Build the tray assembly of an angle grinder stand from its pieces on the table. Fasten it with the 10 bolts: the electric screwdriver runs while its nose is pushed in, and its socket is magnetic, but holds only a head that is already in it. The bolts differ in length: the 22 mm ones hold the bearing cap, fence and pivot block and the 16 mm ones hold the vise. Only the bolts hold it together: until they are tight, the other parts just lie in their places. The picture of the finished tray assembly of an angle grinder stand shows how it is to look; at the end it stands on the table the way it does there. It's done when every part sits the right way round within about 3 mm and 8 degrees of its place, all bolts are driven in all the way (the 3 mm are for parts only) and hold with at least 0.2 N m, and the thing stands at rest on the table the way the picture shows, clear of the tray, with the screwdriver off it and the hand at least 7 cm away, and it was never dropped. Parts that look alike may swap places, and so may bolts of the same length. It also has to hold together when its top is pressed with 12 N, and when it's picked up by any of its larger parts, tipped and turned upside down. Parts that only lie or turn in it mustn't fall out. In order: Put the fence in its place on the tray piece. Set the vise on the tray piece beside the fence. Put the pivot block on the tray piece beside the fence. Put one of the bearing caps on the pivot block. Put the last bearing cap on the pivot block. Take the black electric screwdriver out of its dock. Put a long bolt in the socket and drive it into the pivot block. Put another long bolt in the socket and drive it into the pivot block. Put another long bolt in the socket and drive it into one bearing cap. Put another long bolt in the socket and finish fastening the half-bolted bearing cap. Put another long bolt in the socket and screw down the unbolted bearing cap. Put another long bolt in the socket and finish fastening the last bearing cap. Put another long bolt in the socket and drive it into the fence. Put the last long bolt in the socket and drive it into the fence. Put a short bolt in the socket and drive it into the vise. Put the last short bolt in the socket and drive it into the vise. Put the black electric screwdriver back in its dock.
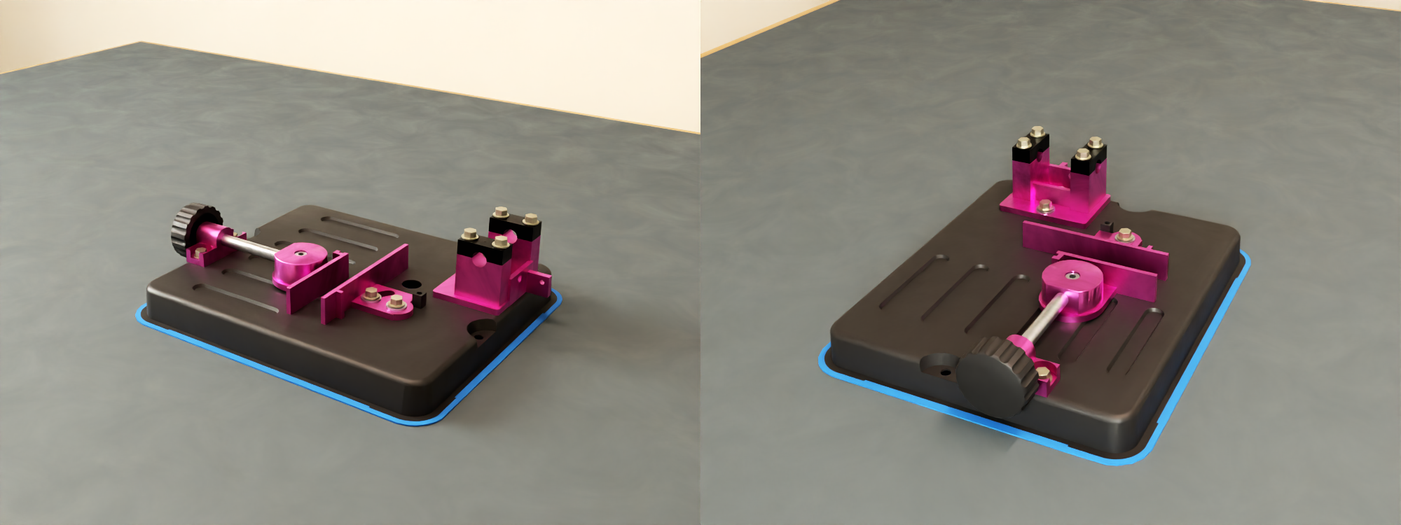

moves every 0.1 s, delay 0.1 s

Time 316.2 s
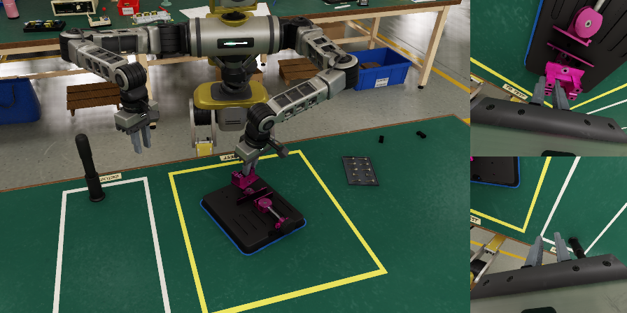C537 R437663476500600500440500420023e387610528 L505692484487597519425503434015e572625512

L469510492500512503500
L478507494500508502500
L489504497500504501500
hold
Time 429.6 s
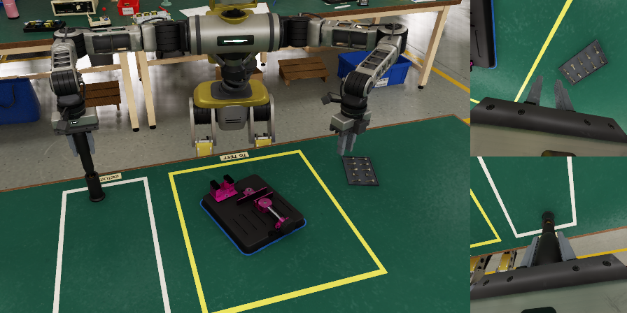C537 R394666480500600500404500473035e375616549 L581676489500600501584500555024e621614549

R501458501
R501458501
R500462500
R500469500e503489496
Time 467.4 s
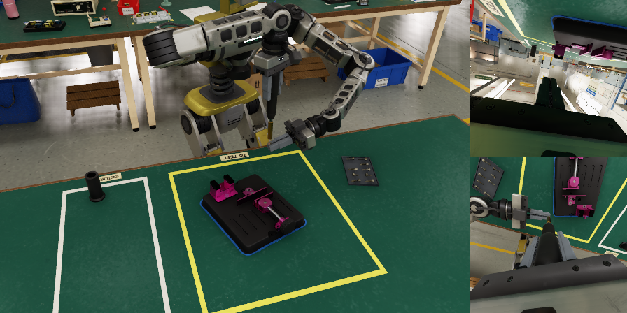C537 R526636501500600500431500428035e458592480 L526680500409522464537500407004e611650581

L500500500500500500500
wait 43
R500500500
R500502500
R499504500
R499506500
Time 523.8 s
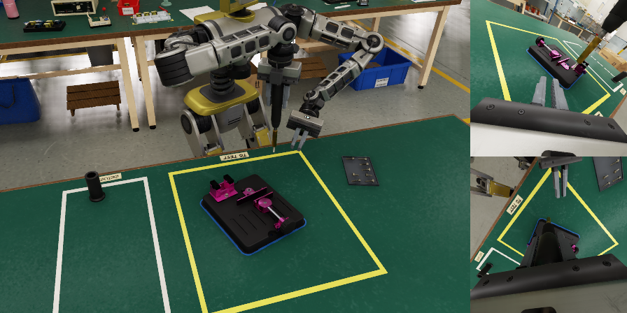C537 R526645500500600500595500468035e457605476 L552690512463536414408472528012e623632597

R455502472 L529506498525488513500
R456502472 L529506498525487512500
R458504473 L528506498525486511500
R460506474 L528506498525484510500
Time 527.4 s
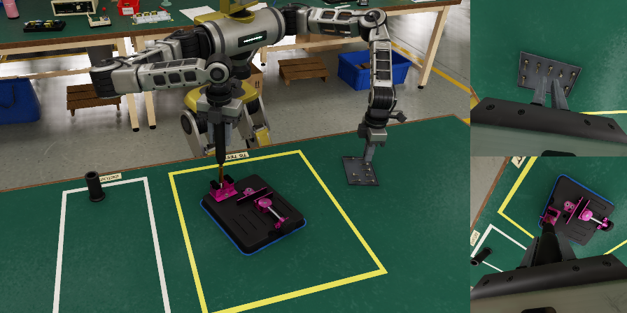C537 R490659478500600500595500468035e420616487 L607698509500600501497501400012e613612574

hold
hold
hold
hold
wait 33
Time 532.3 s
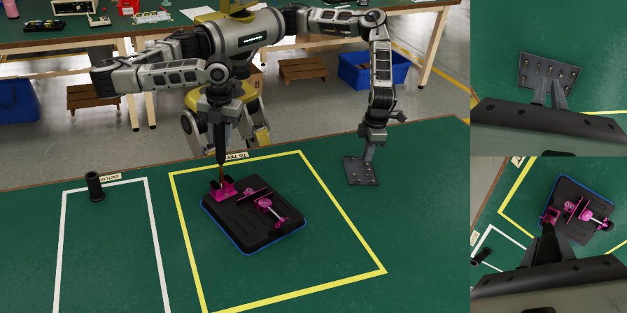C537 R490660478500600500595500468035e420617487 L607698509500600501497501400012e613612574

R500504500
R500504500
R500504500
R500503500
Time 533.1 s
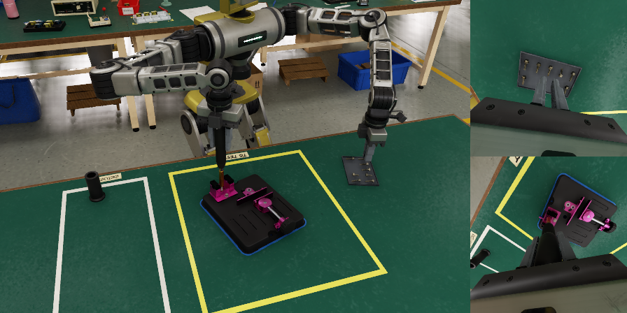C537 R490663477500600500595500468035e420617487 L607698509500600500497501400012e613612574

hold
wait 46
R500500500 L500502500
R500502500 L500507500
R500505500 L500513500500501500500
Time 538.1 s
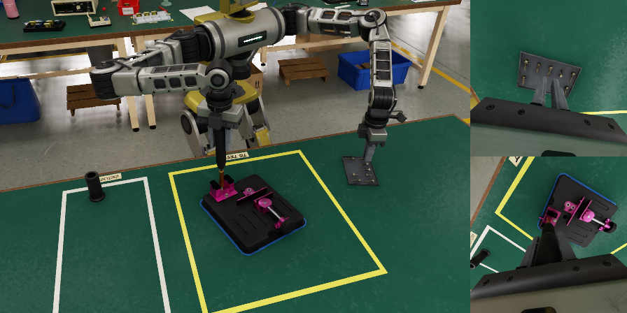C537 R490664477500600500595500468035e420618487 L607698509500600500497500400012e613612574

R501506501 L500517499
R501506501 L500519498500501500500
R500505500e500498500 L500518499
R500505500501500500500 L500515500
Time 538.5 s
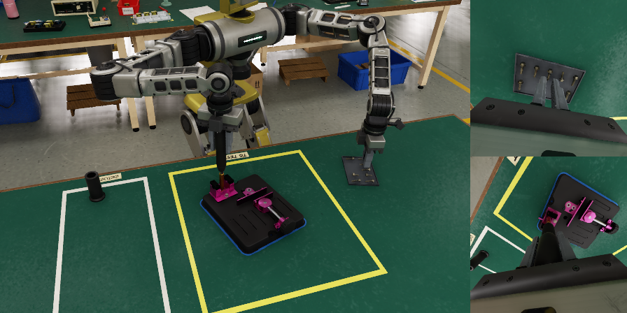C537 R490666477499600500595501468035e420618487 L607706509500600501496501400012e612617572

R500506500 L500511500
R500506500 L500509500
R500505500 L500504499
R499505500 L500502500
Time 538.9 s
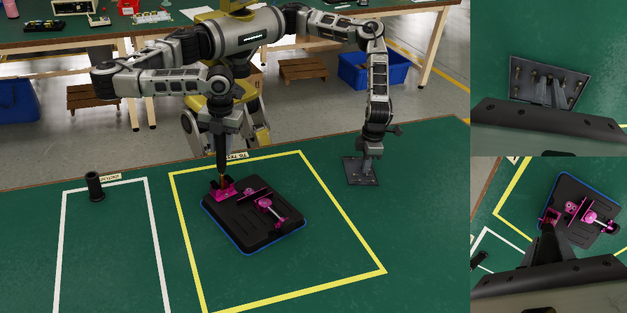C537 R490667477499600500595501468035e420618487 L607710509500600501496501400011e612619571

hold
L500502500500501500489
R500505500
hold
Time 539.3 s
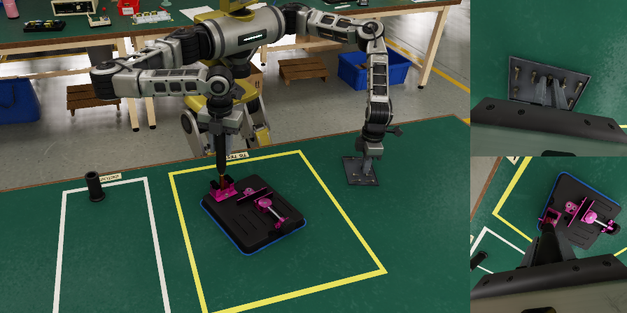C537 R490668477500600500595500468035e419618487 L607710509500600500495500400004e612619571

hold
hold
hold
hold
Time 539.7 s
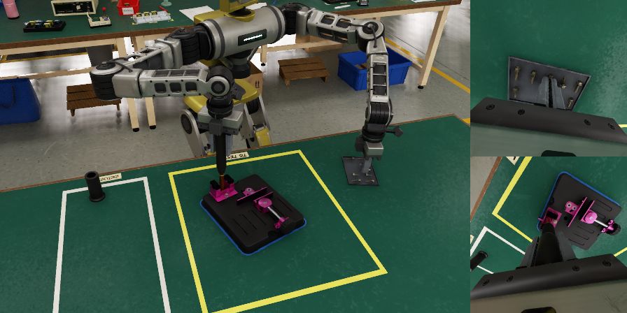C537 R490668477500600500595501468035e420618487 L607710509500600500495500400004e612619571

R500505500
hold
hold
R499505500
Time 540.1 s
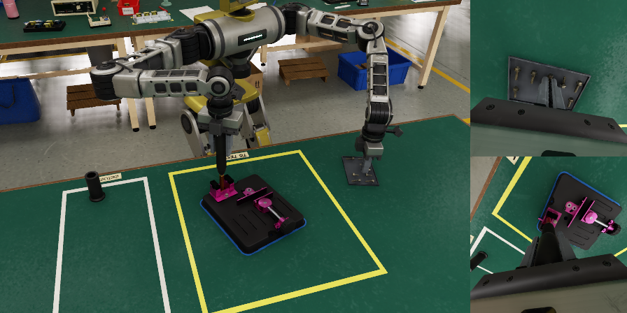C537 R490668477499600500595501468035e420618487 L607710509500600500495500400004e612619571

hold
hold
hold
hold
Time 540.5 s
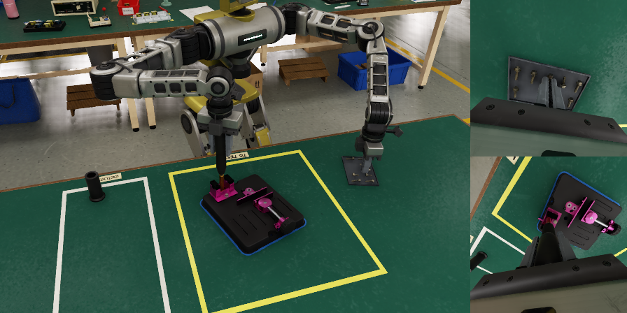C537 R490668477500600501595500468035e419618487 L607710509500600500495500400004e612619571

R500505501
hold
hold
hold
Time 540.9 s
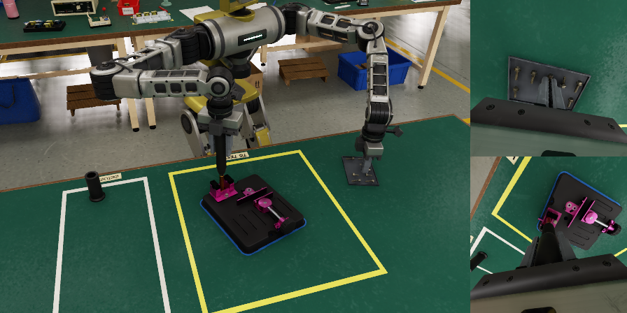C537 R490668477500600500595500468035e419618487 L607710509500600500495500400004e612619571

hold
R499505500
hold
hold
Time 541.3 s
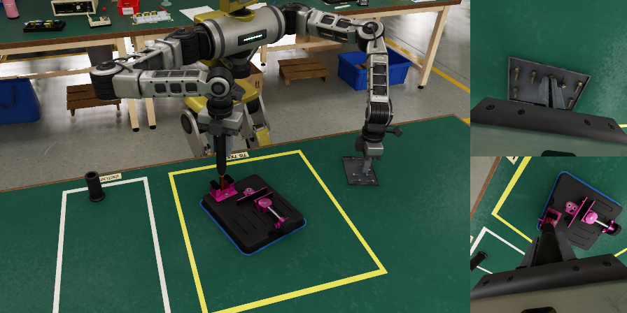C537 R490669477500600500595500468035e419618487 L607710509500600500495500400004e612619571

R500505500
hold
hold
hold
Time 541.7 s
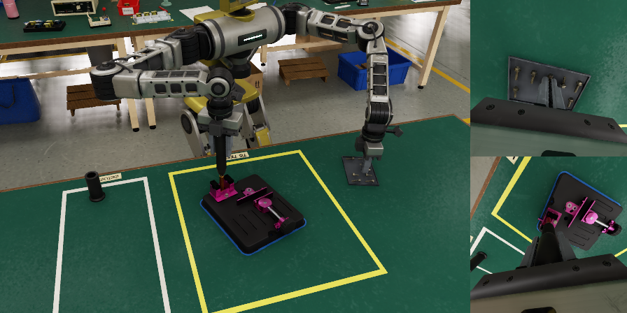C537 R490669477499600500595501468035e419618487 L607710509500600500495500400004e612619571

hold
hold
hold
R500505500
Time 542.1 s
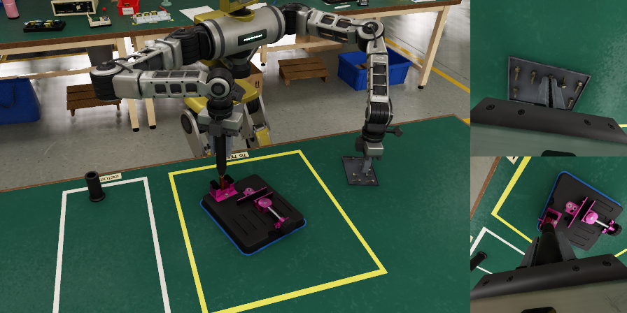C537 R490669477500600500595501468035e419618487 L607710509500600500495500400004e612619571

hold
hold
hold
hold
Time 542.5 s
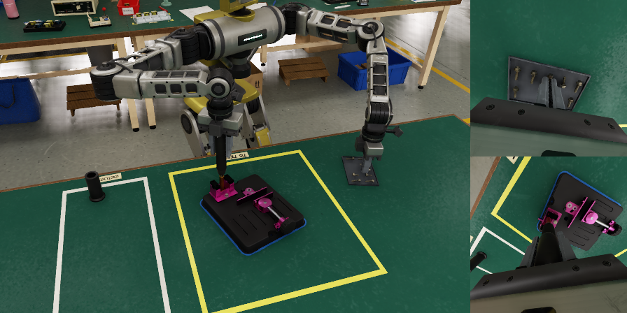C537 R490669477499600500595501468035e420618487 L607710509500600500495500400004e612619571

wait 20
R500504500 L500500500
R500503500 L500496500501499500500
R500501500 L500490500500498500500
R500497500 L498484499498494500500
R500494500 L496483499497489501500
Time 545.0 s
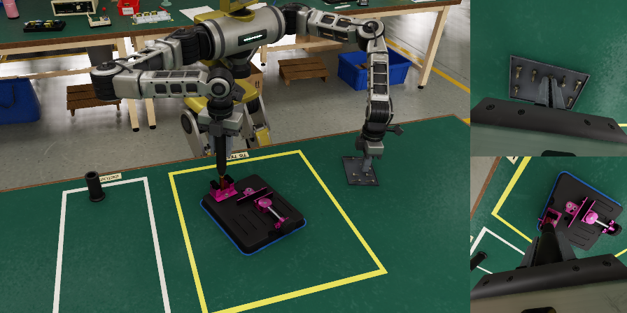C537 R490668477499600501595501468035e420618487 L607707509500600500497500400004e613617572

R500488500 L493487498495482502500e504487507
R502479501 L491491497493477503500e506494510
R508475503 L490495497492473504500
R515475505 L489498496492471505500
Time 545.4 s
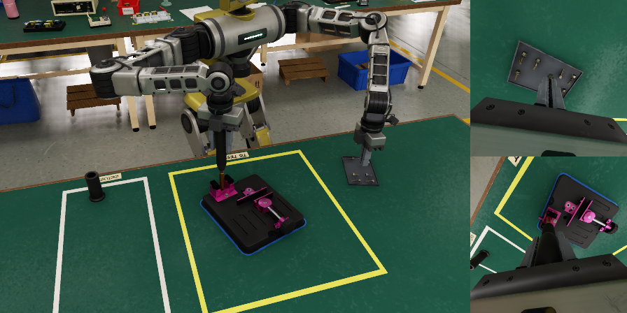C537 R491662478500600501595501468035e421616486 L604702508498600491526492404004e615614576

R524476508 L488498495492471506500
R532480512 L488499497492471507500
R540484514e540486485 L488498497492471508500
R545486515 L488497496492471508500e503496507
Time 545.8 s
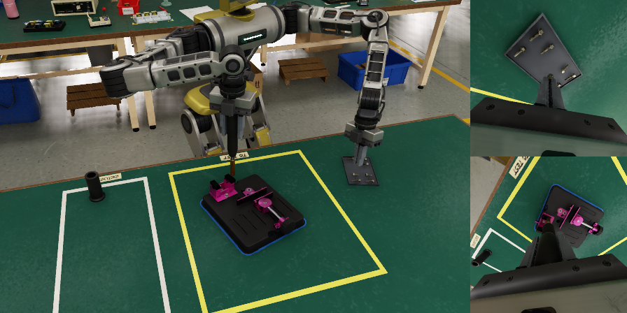C537 R503653481499600501595501468035e435611480 L599701506496597478565486425004e617613580

R546486515 L488497497492471510500
R546486514 L488497497492471511500e504502509
R546488515 L488499498493472512500e505510511
R546487516 L488497497493472513500
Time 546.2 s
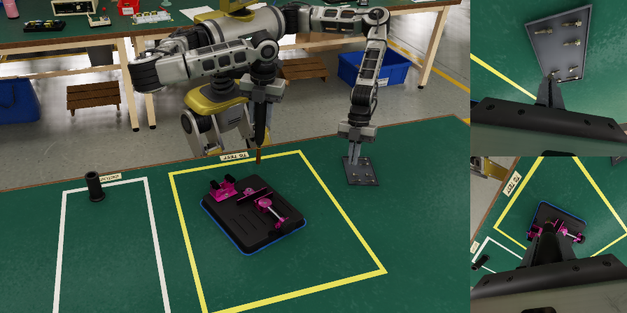C537 R523648487499600501595501468035e456606476 L593701505494593465592491461004e619614584

R546486516 L488496496493473514500
R545488515 L488497496493473514500
R543491513 L488498497493474515500
R538494512 L488497497493474516500
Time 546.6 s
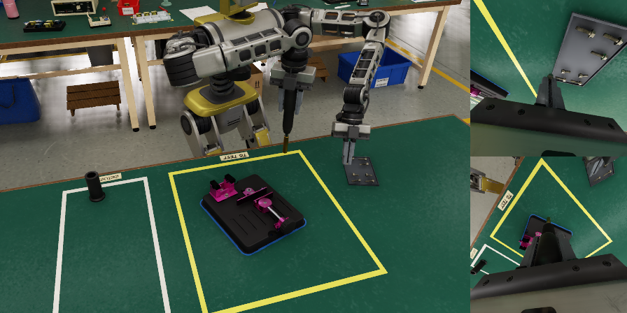C537 R543643494499600501595501468035e477602478 L588699503492588452600509501004e621618588

R528499509499500499500e526494507 L488497497494474518500
R518504505 L488497497494475519500
R509508501 L487497497493476519500
R503509500 L488498497493476519500
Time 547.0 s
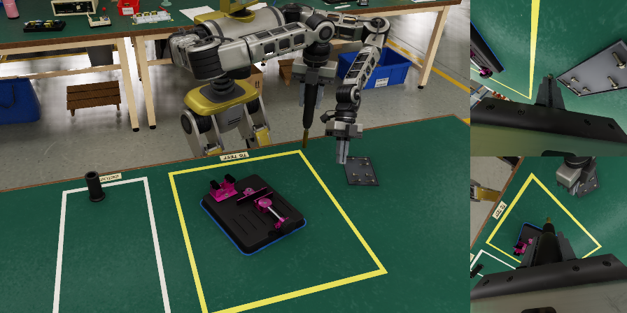C537 R554643497500600500595500468035e485601481 L583697502490580441587536534004e622627593

L488496497494477520500
L488496497494478521500
L488496497494479522500
R500499500 L489497497494479523500
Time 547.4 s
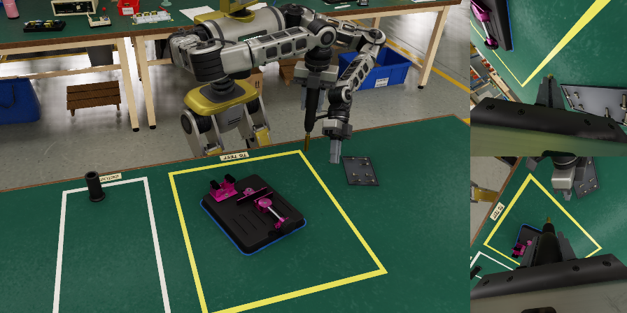C537 R554645497500600500595500468035e485602480 L578696501489571431556562555004e621639598

L488496498494480524500
L488496498494481524500
L488496498494482524500e490527511
L488497498494482525500
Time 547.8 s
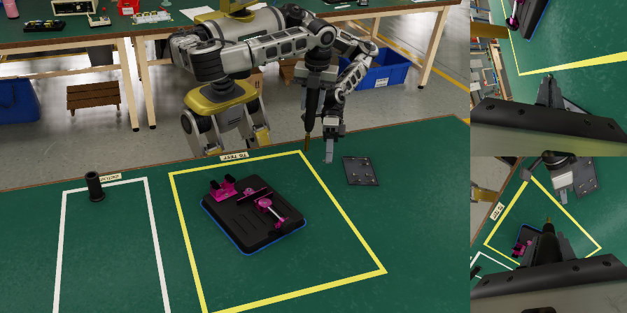C537 R554645497500600500595500468035e485602480 L573694500487561422513579559004e618652604

L488496497494483526500
L487496497495484526500e478538515
L488496497495485527500e469544518
L488496498495486527500e461547520
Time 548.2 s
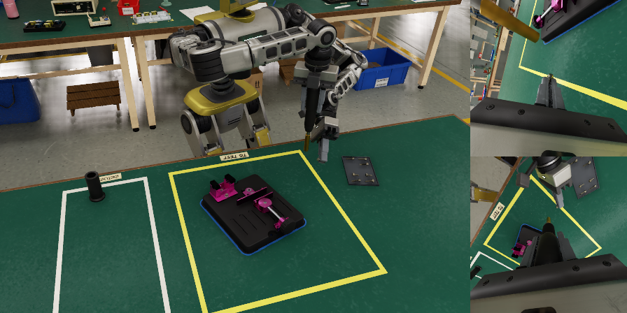C537 R554645497500600500595500468035e485602480 L567693499486549414467579551004e608667610

L489496498494487527500e454545518
L488496497494488528500e449542516
L489497498495488528500e444536514
L488496499495489529500e441530512
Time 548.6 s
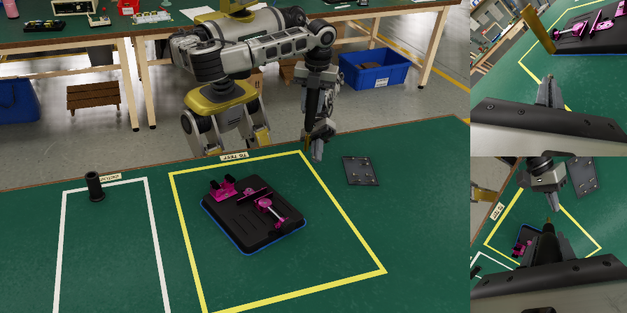C537 R554645497500600500595500468035e485602480 L562691498484536408429560536004e587685617

L488496499495491529500e439524508
L488496498495492528500e440519504
L489495497496493527500e447512502
L490496498496494525500
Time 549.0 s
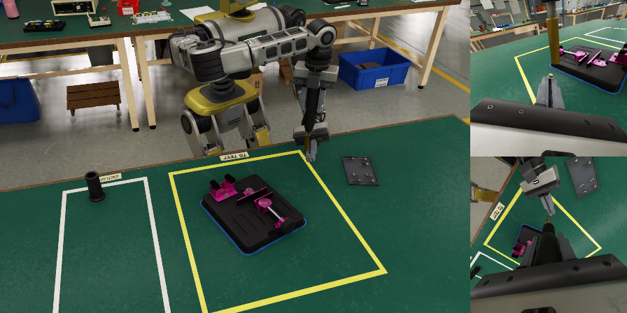C537 R554645497500600500595500468035e485602480 L557689497484524404406525522004e563693620

L493497499497495519500
L495498499498497513500
L497498499499499507500
hold
